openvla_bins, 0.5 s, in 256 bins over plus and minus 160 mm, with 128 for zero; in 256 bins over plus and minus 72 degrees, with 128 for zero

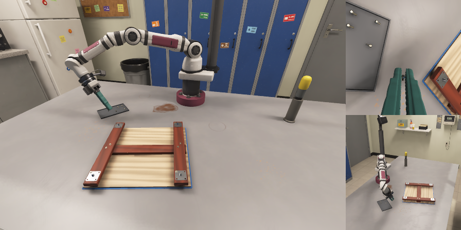R -311 -36 782, 51 80 30, 58 -6 -81, 6. Camera 434, -2 -85 -52

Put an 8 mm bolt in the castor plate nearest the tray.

142 130 110 139 188 127 0
